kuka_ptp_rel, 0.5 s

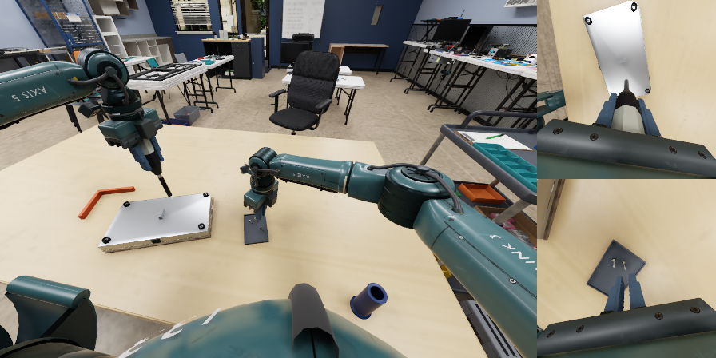R joints 81 -5 -97 64 -94 77 5, 471 104 51, -1 7 -100, 90 -43 -4, 10. L joints 116 69 -105 99 -79 98 113, 438 381 250, 0 -1 -100, 99 -12 0, 33. Torso joints 346. Base. Head 10 41. Camera 113 15 522, 74 13 -66, 17 -98 0

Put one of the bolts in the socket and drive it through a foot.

R: PTP_REL {A1 -1.20, A2 -2.53, A3 -1.43, A4 -3.70, A5 -0.71, A6 0.42, A7 0.31}
L: PTP_REL {A1 -3.27, A2 6.14, A3 0.28, A4 -14.40, A5 -5.96, A6 -0.33, A7 -8.55}
L: GRIP(0.0)
